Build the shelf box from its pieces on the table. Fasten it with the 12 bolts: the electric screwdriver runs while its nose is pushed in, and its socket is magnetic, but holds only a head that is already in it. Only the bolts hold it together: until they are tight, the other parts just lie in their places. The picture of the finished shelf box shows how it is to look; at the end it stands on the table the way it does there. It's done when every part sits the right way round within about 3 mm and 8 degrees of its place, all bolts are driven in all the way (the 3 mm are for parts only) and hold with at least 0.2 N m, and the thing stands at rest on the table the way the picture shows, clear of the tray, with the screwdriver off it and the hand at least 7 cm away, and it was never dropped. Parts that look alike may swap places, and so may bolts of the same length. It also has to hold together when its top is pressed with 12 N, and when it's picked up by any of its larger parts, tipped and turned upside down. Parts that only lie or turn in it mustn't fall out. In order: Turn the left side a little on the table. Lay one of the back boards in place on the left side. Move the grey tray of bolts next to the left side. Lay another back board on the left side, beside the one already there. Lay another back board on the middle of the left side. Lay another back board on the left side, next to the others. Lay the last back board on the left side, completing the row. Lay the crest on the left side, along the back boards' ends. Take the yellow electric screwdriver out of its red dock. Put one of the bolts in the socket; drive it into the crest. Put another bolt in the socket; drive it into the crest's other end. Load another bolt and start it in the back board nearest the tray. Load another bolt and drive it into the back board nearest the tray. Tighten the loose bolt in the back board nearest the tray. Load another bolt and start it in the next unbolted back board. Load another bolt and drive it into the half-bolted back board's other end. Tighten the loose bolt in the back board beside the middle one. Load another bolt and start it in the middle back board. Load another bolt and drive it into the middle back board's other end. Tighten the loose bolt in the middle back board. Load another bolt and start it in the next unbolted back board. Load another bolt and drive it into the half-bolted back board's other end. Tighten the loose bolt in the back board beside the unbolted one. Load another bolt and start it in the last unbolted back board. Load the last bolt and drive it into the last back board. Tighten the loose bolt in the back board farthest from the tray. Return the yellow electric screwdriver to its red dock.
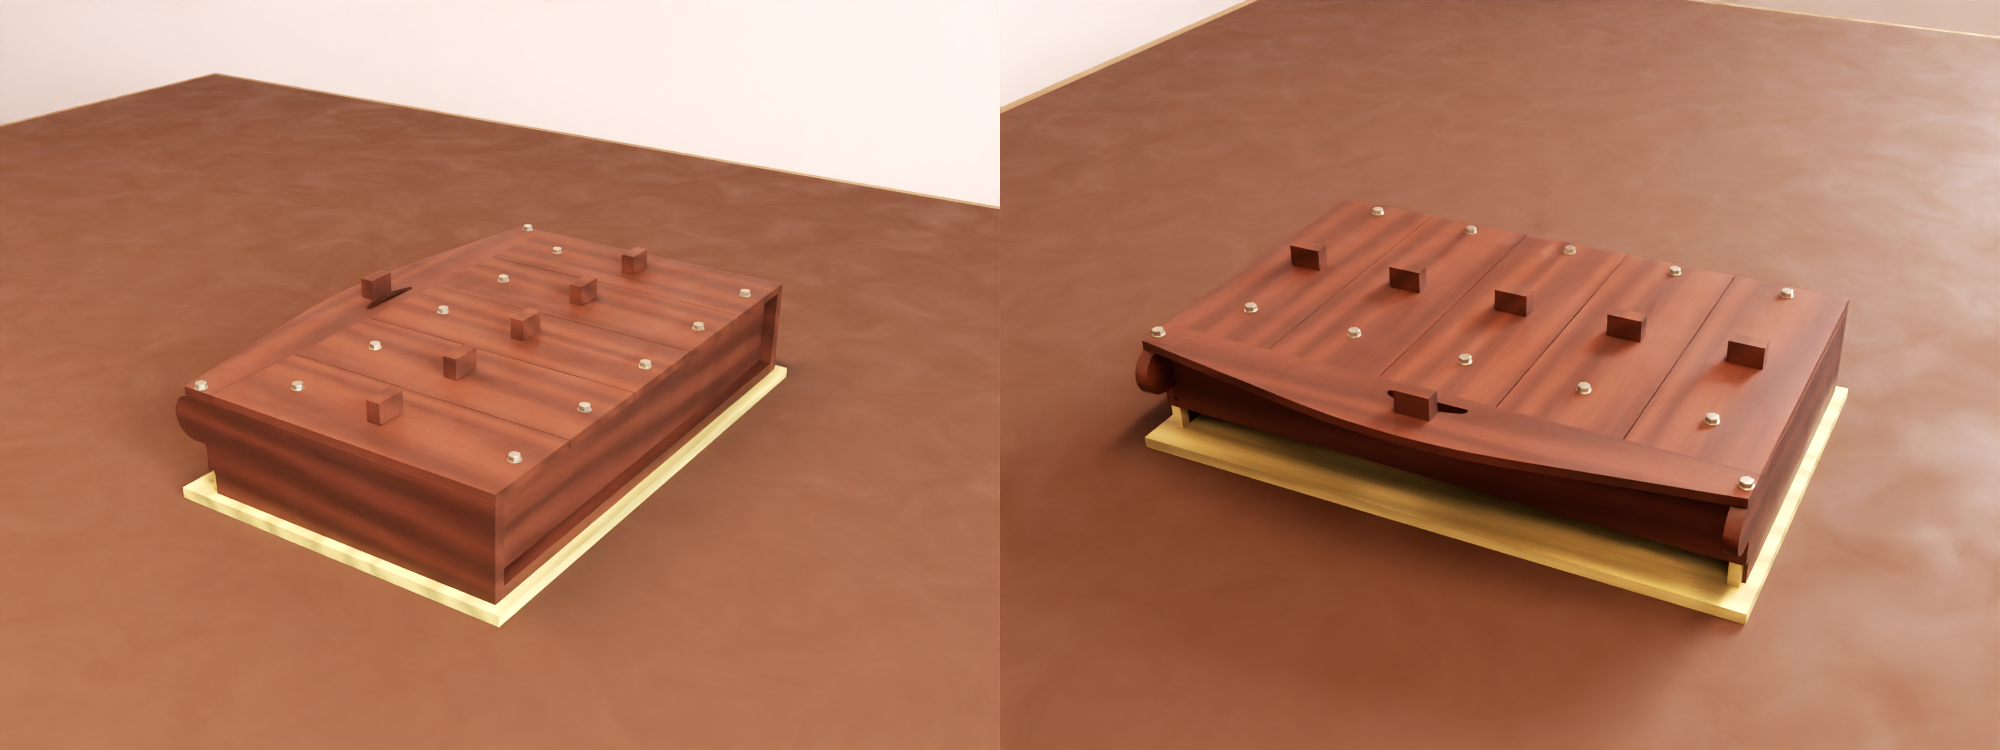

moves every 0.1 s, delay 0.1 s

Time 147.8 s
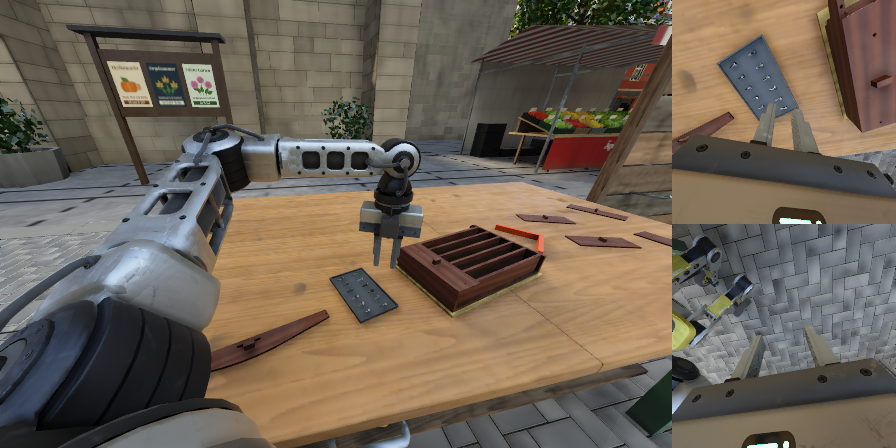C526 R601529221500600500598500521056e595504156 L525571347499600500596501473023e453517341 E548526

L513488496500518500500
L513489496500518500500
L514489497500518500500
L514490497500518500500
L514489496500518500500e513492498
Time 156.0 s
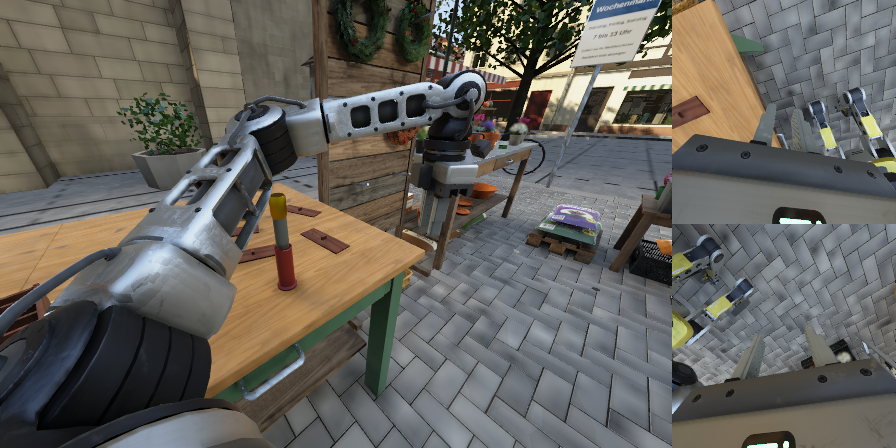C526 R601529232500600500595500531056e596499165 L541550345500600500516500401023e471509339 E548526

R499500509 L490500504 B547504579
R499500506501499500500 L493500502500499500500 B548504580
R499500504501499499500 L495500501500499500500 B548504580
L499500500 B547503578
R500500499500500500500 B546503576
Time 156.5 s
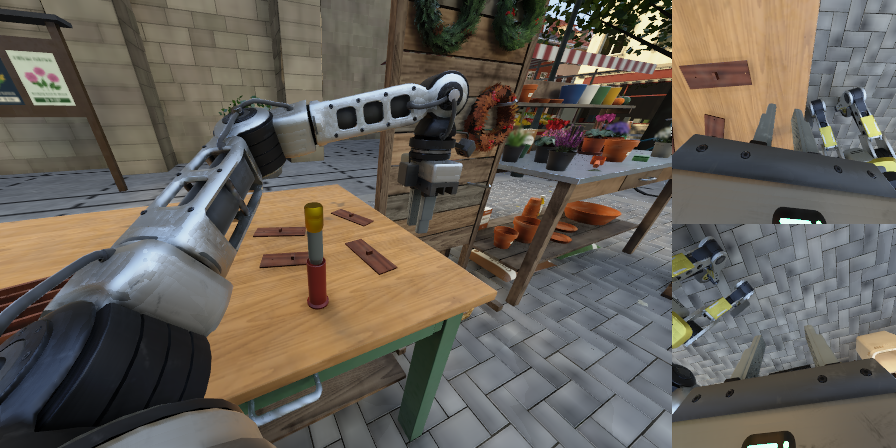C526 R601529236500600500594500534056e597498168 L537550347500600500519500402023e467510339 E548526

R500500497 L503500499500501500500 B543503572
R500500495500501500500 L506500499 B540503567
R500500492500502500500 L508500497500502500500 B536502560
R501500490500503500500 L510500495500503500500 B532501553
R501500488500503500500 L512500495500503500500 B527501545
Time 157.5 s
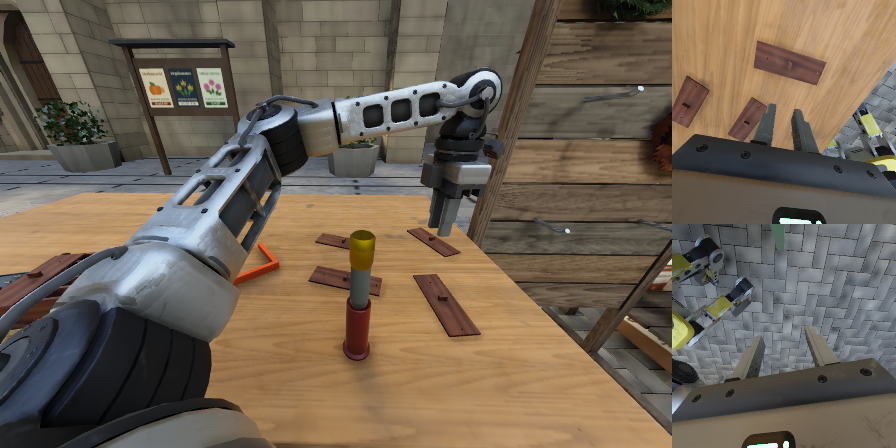C526 R601529227500600500597500526056e596502161 L547549343500600500511500401023e477509337 E548526

R500500487500503500500 L513500493500504500500
R500500492500502500500 L508500496
R500500497 L504500499
L502500499
hold
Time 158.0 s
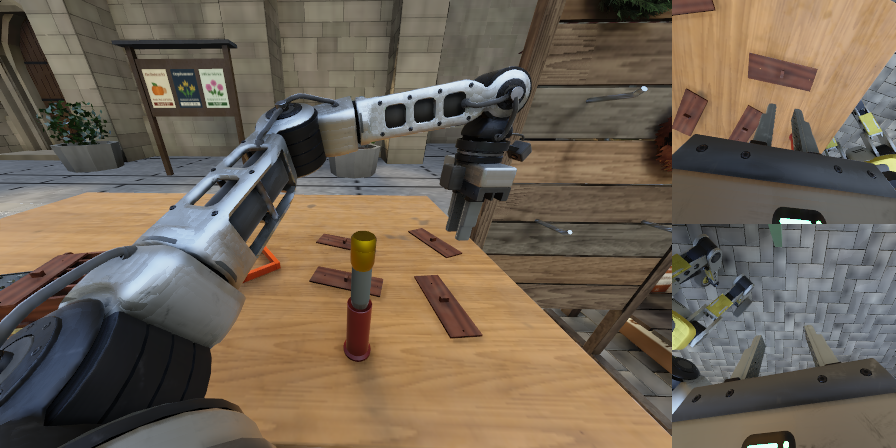C526 R601529221500600500598500521056e596504156 L553549340499600500506500400023e483509335 E548526

R500500500 L500500500
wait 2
L500500500
E503501
E520506
E545513
E563518
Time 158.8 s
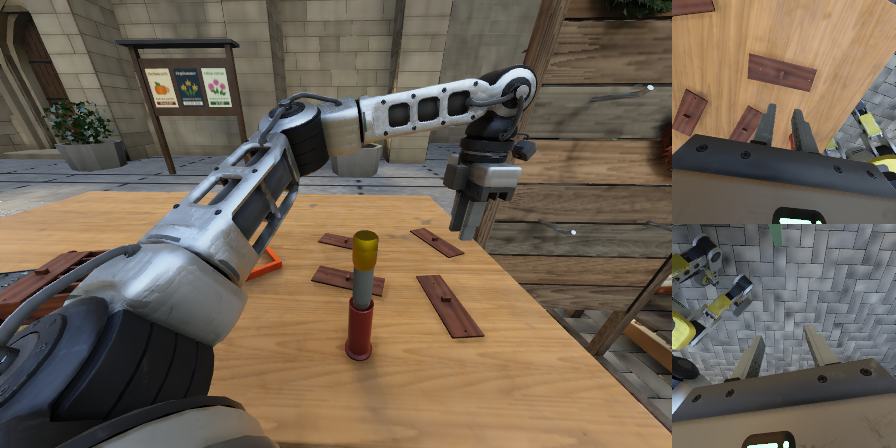C526 R601529219500600500598500520056e594504154 L556549338499600500504500400023e485509336 E549526

E562518
hold
hold
hold
hold
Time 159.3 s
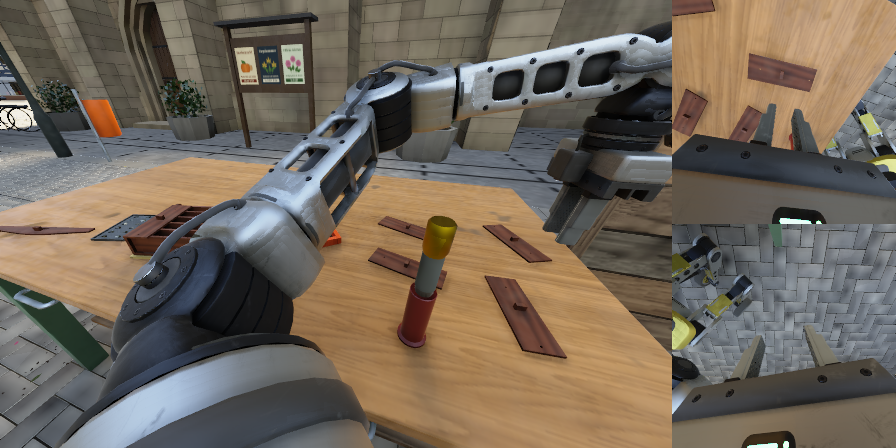C531 R596527193500600500600500494056e572503132 L582548320500600500478500402023e514507336 E564531

hold
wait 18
L501502500
L502510500
L504519500
L505529501
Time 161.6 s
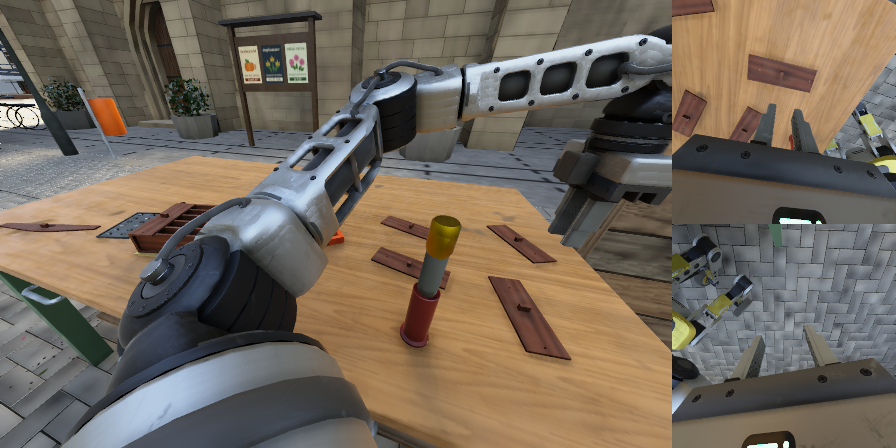C531 R595527192500600500600500493056e571502132 L583549320500600500477500403023e515508336 E564531

L506536501
L506540502
L506541501
L505539501500499500500
L503534501
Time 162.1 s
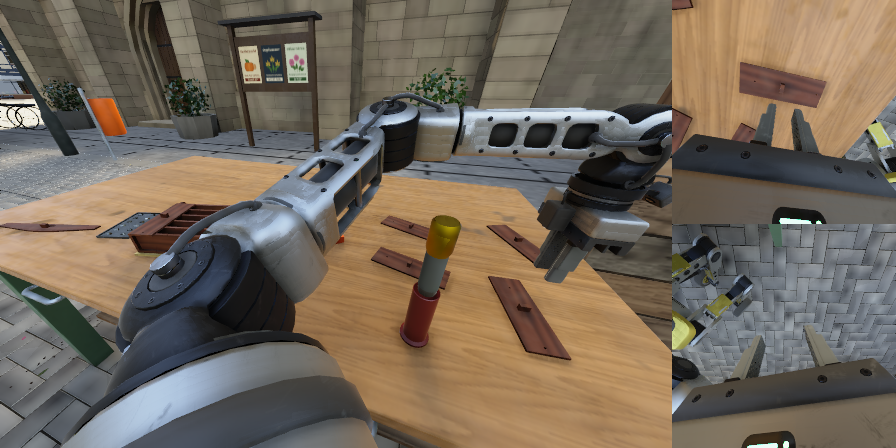C531 R595527192500600500600500493056e571502132 L587568320499600500477500403023e517516338 E564531

L502525501
L501516501500500499500
L501507500
L500502500
hold
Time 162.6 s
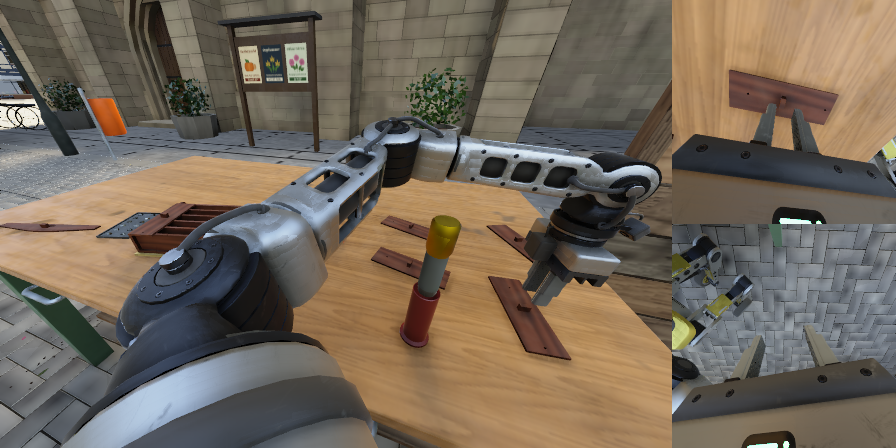C531 R595527192500600500600500493056e571502132 L588581321500600500478500402023e518521339 E564531

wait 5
L500500500
L500506501
L500513501
L499516501500499500500
L499516501
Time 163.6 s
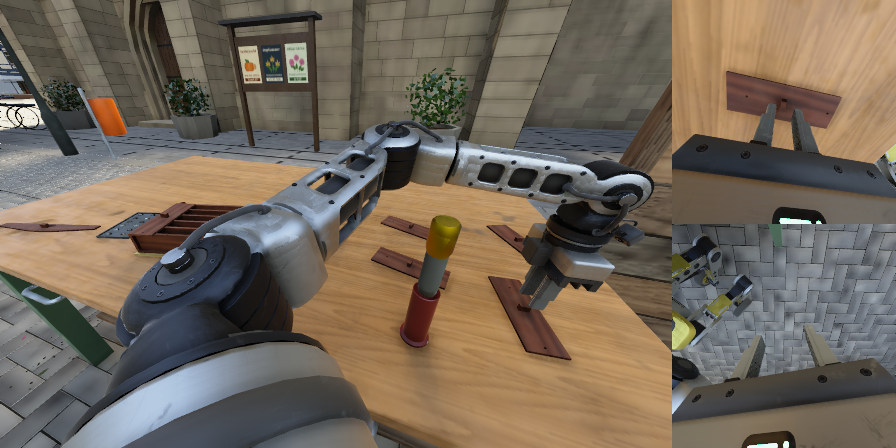C531 R595527192500600500600500493056e571502132 L588584321500600500478500402023e518523339 E564531

L500514501
L501512500
L501507500
hold
hold
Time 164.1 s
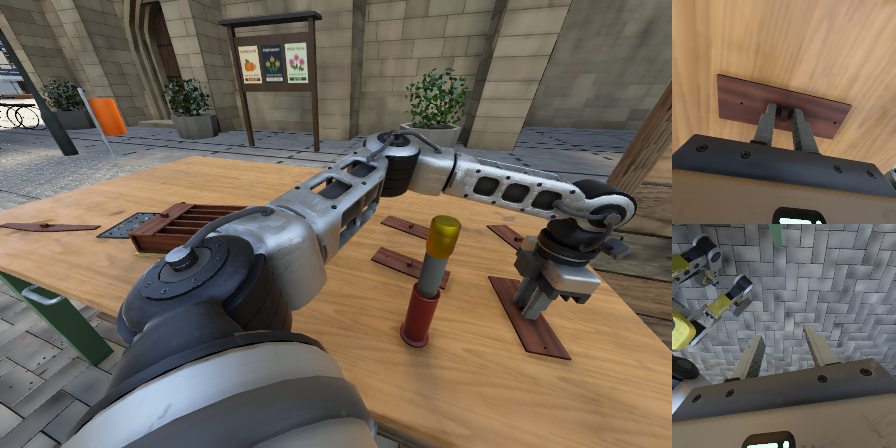C531 R595527192500600500600500493056e571503132 L588590321500600500479500402023e519526339 E564531

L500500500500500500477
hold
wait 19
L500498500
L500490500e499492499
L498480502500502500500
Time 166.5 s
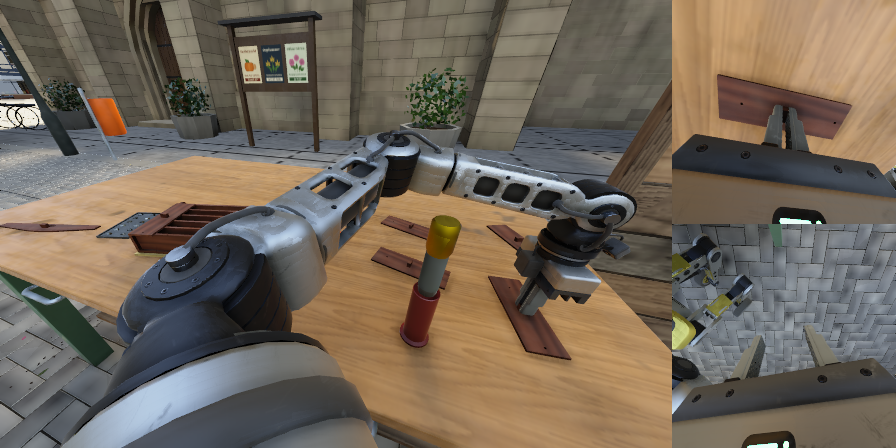C531 R595527192500600500600500493056e571502132 L588590321500600500479500402007e519526339 E564531

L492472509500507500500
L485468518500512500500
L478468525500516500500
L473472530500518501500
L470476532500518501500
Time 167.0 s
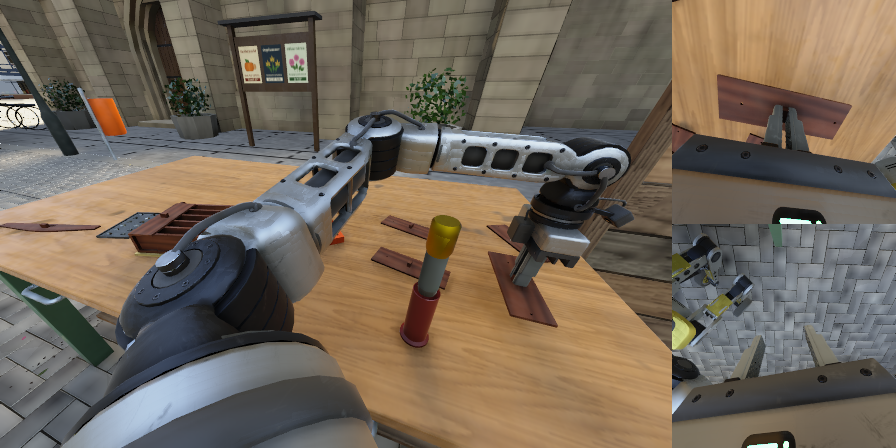C531 R595527192500600500600500493056e571502132 L582575328501600501463501407007e511519343 E564531

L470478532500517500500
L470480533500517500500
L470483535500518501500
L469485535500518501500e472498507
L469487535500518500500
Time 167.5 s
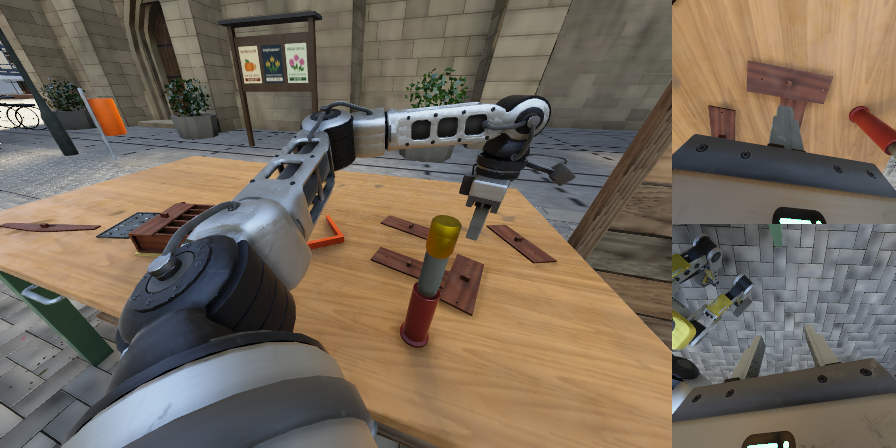C531 R595527192500600500600500493056e571502132 L565564346500600500435500424000e494518349 E564531

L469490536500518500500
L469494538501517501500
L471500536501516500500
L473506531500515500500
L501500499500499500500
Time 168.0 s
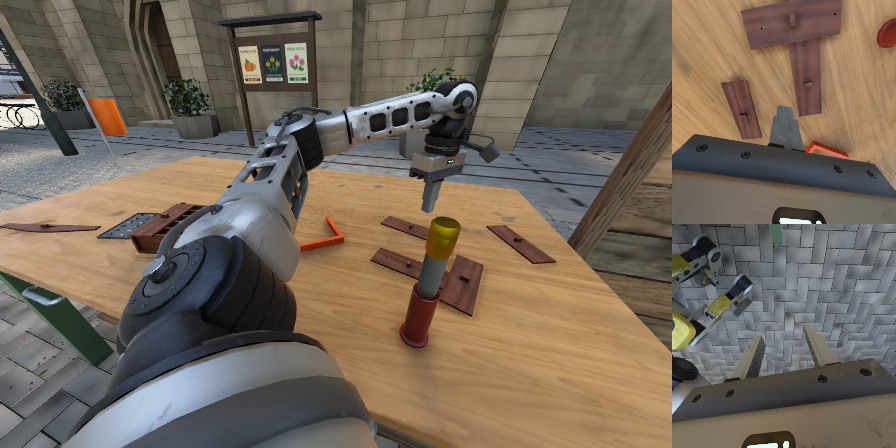C531 R595527192500600500600500493056e571503132 L549560366501600500414501449000e480521352 E564531

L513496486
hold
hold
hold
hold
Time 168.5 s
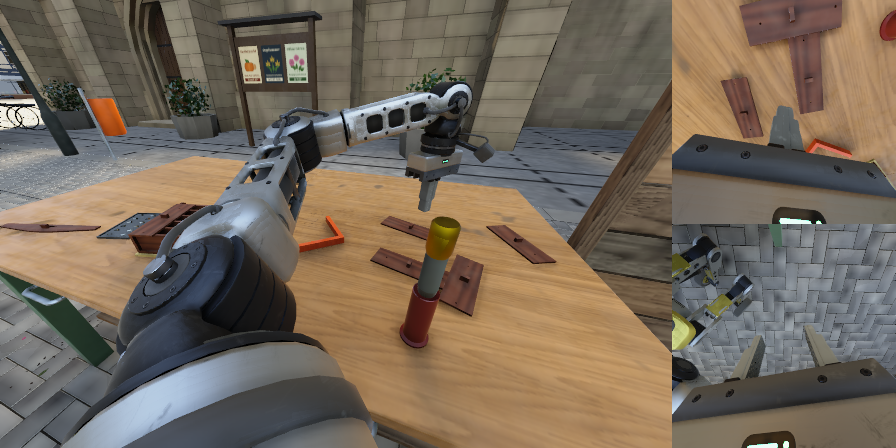C531 R595527192500600500600500493056e572503132 L549560366501600500414501448000e480521352 E564531

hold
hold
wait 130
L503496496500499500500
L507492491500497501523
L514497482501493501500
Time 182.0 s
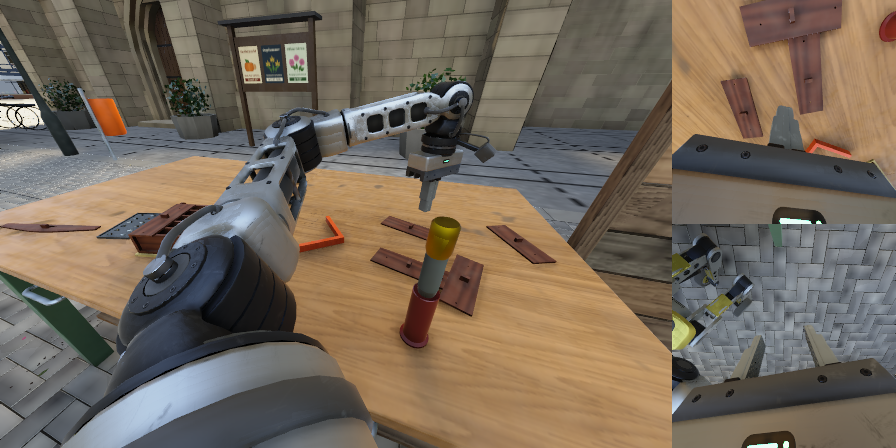C531 R595527192500600500600500493056e572503132 L550559365501600500415501448000e480521352 E564531

L520507475501490501500
L523515472501489502500
L525520472501488502500
L525524471501487502500e524499495
L523526471501487502500
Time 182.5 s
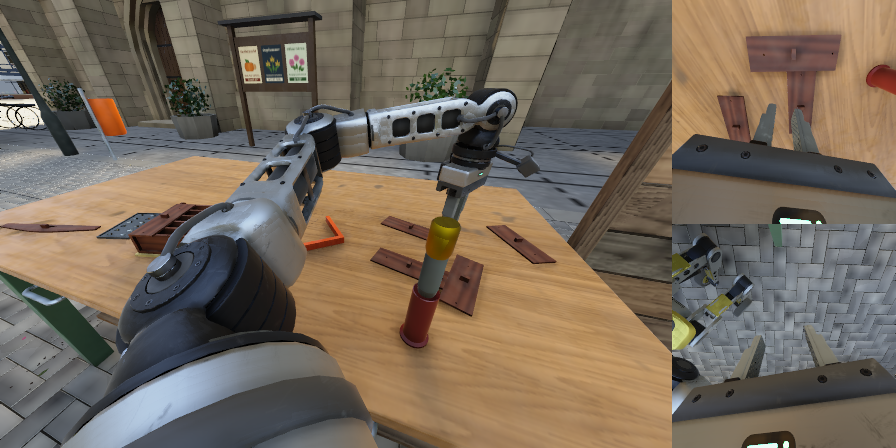C531 R595527192500600500600500493056e571503132 L560563352497600502425499434023e491520350 E564531

L520527474502488501500
L516528479502490501500
L511524486501493501500
L506518493500495500500
L502510498
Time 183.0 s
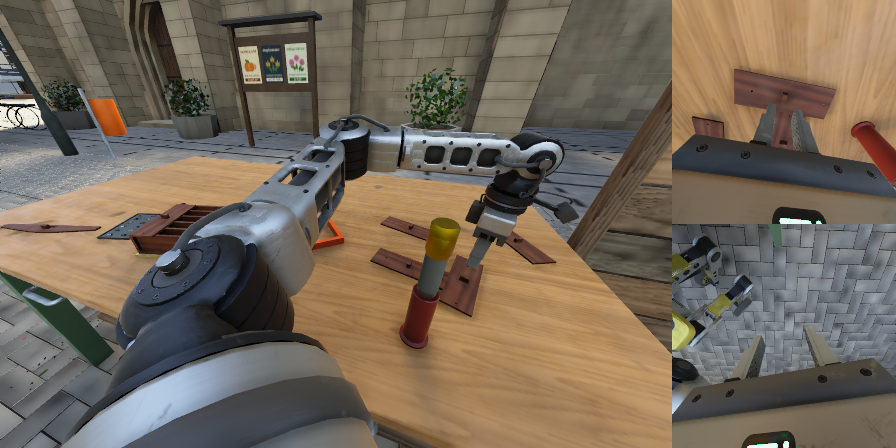C531 R595528192500600500600500493056e571503132 L570578340493600504440499420023e502522347 E564531

hold
hold
hold
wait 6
L499503500
L498510502
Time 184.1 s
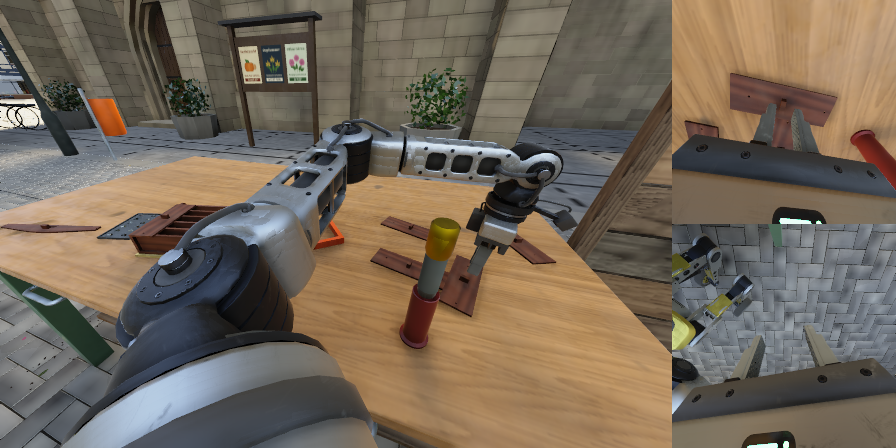C531 R595528192500600500600500493056e571503132 L570581339494600504442499419023e502524348 E564531

L497515503
L497516504
L497516503
L498514501
L499509501
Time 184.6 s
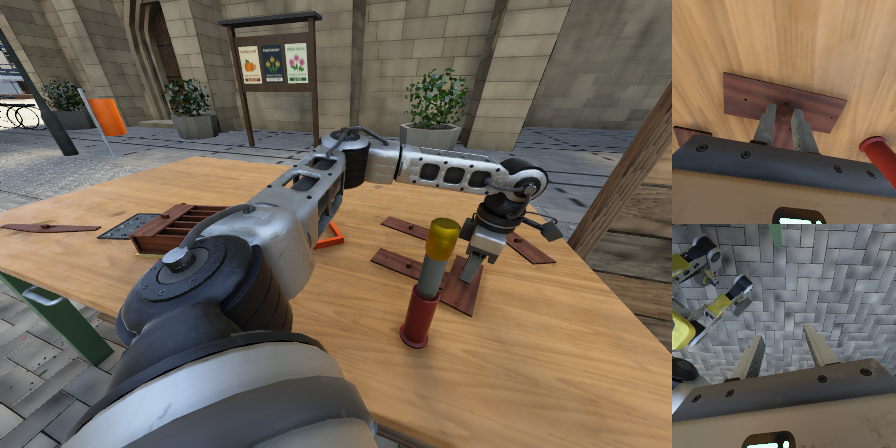C531 R595528192500600500600500493056e571503132 L569588341494600504442499419023e501527348 E564531

L499504501
L500501500
hold
L500500500500500500477
L500500500
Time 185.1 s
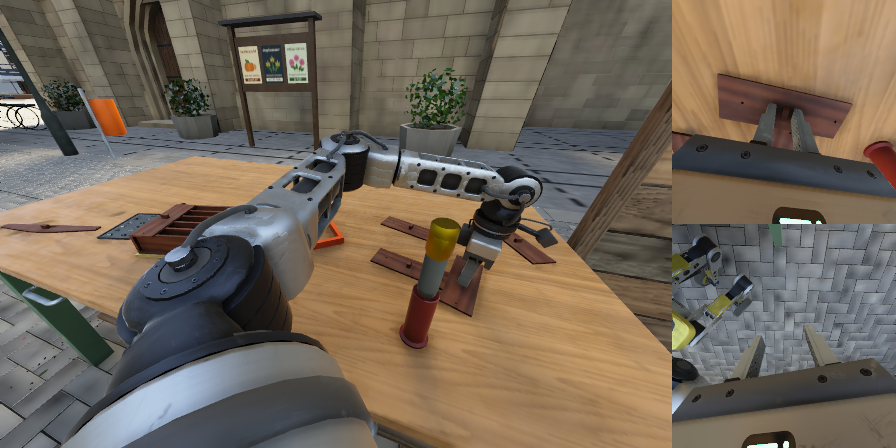C531 R595528192500600500600500493056e571503132 L569590341494600504442499419023e501528349 E564531

hold
hold
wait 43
L500496500
L499487501500501500500
L496476506500504500500
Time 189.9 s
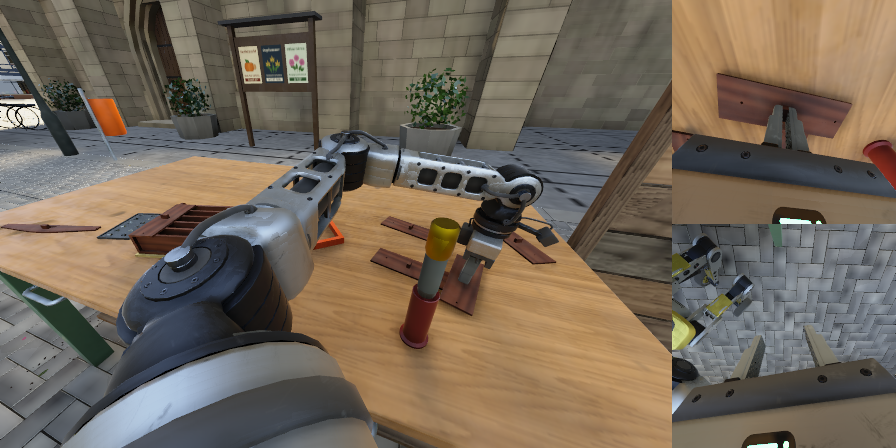C531 R595528192500600500600500493056e571503132 L569589341494600504442499419007e501527349 E564531

L488469515499509500500
L481466524498514499500
L476467530498516499500e472490505
L473471533498516499500
L472474534498517499500
